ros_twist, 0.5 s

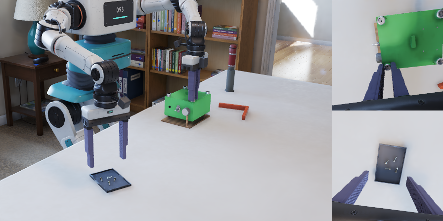R 523 -569 63, 0 0 -100, -42 -91 -1, 92. L 534 -52 121, 0 0 -100, 0 100 0, 17. Camera 1226 -1449 615, -47 81 -34, 86 51 3

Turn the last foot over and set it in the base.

right_twist: {linear: {x: 0.000, y: 0.000, z: -0.003}, angular: {x: 0.00, y: 0.00, z: 0.00}}
right_gripper: {position: 0.092}
left_twist: {linear: {x: 0.000, y: -0.001, z: 0.002}, angular: {x: 0.00, y: 0.00, z: 0.00}}
left_gripper: {position: 0.030}
